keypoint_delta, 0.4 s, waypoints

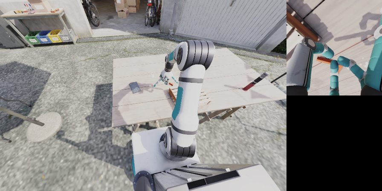R 208 680 637, 1 100 0, -20 1 98, 14, tips 0 -15 132, 113 -37 129, 9 12 132, -9 12 133, -111 -36 131. Base. Head -11 55. Camera 1573, 0 82 58, 100 0 0

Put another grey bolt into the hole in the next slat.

R404500499483501496513501504t500500500i500500500m500500500r499500500l498499498 B500500500
